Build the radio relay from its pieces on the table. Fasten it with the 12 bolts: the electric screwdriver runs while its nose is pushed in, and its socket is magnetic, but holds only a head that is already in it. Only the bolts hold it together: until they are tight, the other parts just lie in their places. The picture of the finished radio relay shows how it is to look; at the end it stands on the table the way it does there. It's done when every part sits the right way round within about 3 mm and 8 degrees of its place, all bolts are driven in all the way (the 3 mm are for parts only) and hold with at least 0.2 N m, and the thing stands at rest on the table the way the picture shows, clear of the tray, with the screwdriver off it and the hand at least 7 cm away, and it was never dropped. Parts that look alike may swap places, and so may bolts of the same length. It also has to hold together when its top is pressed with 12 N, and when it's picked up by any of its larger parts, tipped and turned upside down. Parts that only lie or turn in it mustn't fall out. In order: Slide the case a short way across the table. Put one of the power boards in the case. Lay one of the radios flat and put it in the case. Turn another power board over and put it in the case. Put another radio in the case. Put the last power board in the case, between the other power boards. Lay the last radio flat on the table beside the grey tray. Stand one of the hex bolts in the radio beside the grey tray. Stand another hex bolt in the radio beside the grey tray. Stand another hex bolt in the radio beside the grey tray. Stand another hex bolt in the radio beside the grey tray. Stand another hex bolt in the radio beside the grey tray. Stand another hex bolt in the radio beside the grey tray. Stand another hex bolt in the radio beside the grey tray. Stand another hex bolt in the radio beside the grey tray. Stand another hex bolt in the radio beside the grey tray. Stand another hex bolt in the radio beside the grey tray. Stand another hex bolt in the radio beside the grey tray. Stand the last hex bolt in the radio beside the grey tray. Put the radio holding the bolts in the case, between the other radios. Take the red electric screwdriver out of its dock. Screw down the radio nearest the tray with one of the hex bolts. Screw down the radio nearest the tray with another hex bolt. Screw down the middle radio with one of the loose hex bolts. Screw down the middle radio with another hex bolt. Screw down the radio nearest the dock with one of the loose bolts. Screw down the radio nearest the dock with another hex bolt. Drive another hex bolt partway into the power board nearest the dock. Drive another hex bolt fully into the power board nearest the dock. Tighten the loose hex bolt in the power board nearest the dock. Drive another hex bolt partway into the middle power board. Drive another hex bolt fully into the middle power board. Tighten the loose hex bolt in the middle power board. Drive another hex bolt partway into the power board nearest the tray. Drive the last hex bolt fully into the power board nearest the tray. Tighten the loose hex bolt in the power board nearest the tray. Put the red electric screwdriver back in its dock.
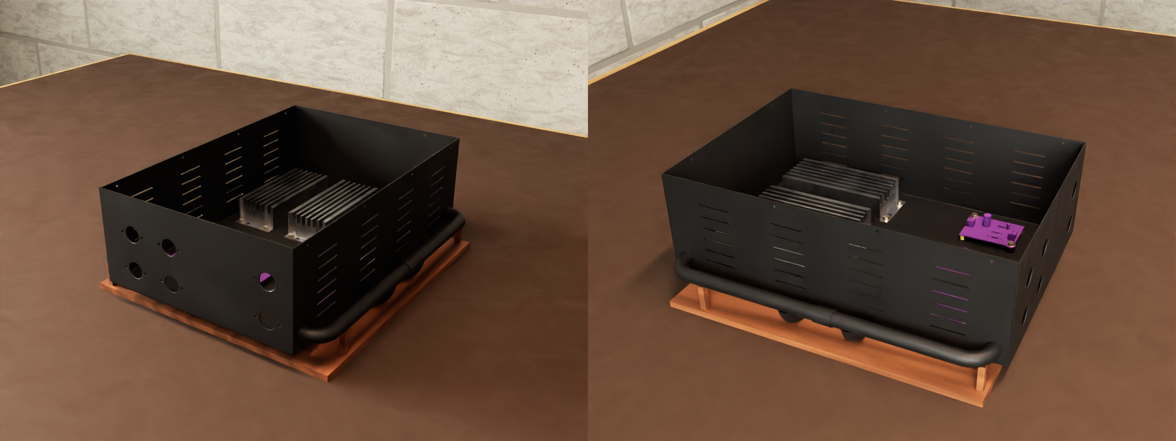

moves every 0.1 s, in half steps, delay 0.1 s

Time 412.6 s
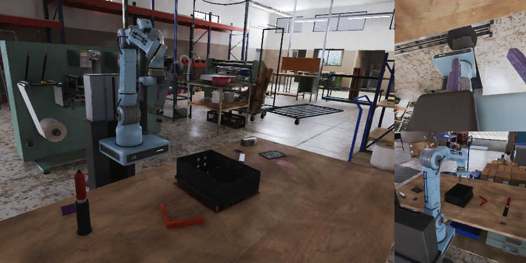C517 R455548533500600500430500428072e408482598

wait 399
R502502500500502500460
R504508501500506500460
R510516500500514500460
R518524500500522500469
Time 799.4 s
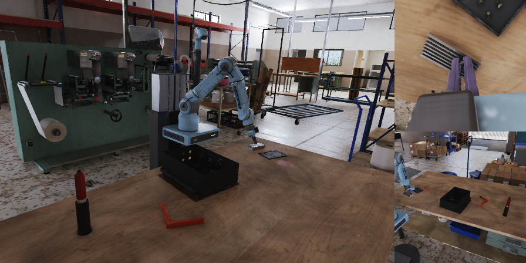C517 R601631638540591486468500405006e546511650

R504500503500516500500
R502500502500516500500
R502502502500516500500
R502502500500518500500
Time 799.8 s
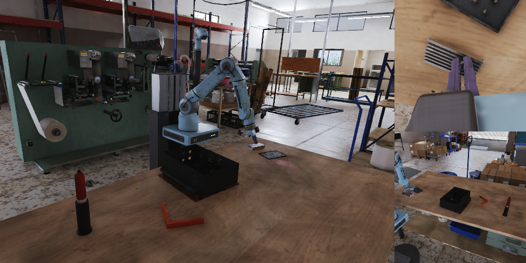C517 R601631639538591482457500410006e549510655

R504500503500518500500
R504500503500516500500
R502500502500516500500
R502502500500516502500
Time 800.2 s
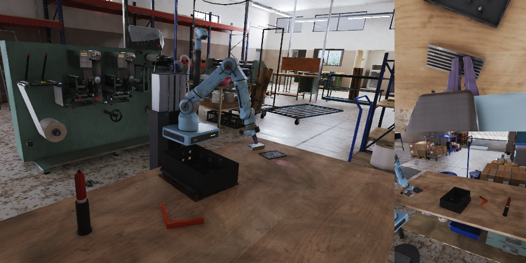C517 R602631639536591477445500416006e552510660

R504502503500516500500
R504502503500516500500
R502500500500518500500
R504500503500516500500
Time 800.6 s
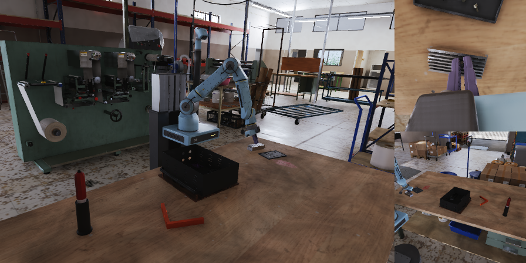C517 R602631639532591473435500424006e555511667

R502500502500516500500
R502500502500516500500
R502500502500516500500
R502502500500516500500
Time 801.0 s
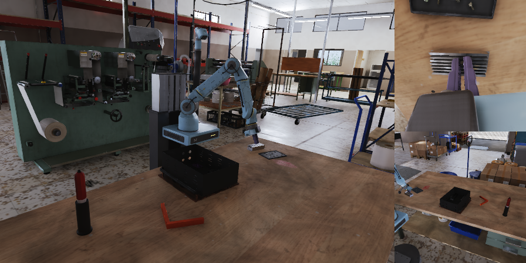C517 R603631640529591469426500432006e558511674

R504502503500518500500
R504502503498518502500
R502500502498516502500
R502500502500516500500
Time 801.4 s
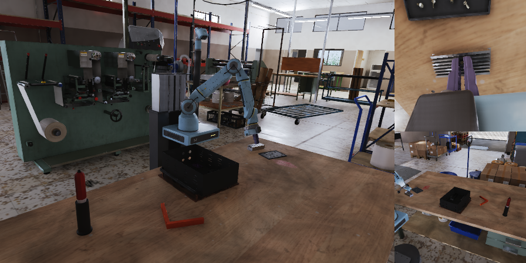C517 R604632640524591465418500443006e563514686

R502500500500516500500
R504502503500514500500
R502500502500508500500
hold
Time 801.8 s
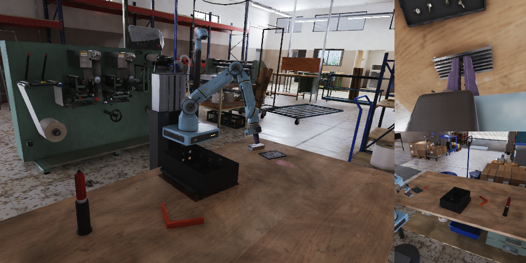C517 R604632641520591463412500453006e567520700

hold
hold
Re488482457
R500502500500502500500
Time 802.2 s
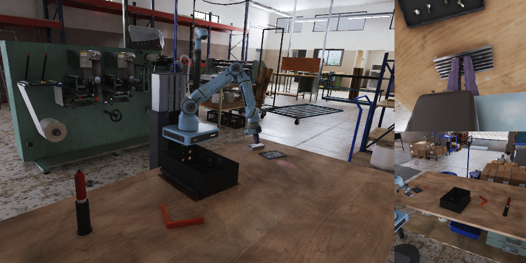C517 R604632641520591463411500454006e568520702

R502500498500506498500
R504500503500512500500
R503500505500516500500
R504500503500518500500
